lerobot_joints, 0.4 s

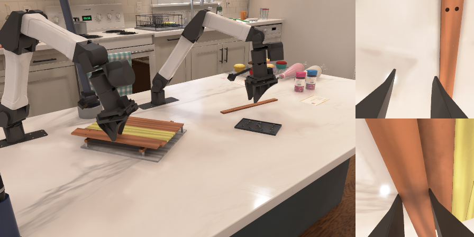R joints 32 21 93 49 82 4, 378 -67 822, 17 27 -95, -50 85 15, 34. L joints -37 35 74 63 91 29, 407 538 813, 11 11 -99, -91 41 -5, 47. Camera 1176 -420 1209, -75 55 -37, 60 80 -3
{"right_j1.pos": 32.4, "right_j2.pos": 21.3, "right_j3.pos": 92.6, "right_j4.pos": 49.1, "right_j5.pos": 82.3, "right_j6.pos": 4.2, "right_grip.pos": 46, "left_j1.pos": -36.8, "left_j2.pos": 34.7, "left_j3.pos": 73.9, "left_j4.pos": 62.8, "left_j5.pos": 91.2, "left_j6.pos": 28.8, "left_grip.pos": 63}

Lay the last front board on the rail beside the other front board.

{"right_j1.pos": 32.4, "right_j2.pos": 21.3, "right_j3.pos": 92.6, "right_j4.pos": 49.1, "right_j5.pos": 82.3, "right_j6.pos": 4.2, "right_grip.pos": 41, "left_j1.pos": -45.0, "left_j2.pos": 39.0, "left_j3.pos": 69.8, "left_j4.pos": 64.5, "left_j5.pos": 94.4, "left_j6.pos": 35.5, "left_grip.pos": 63}
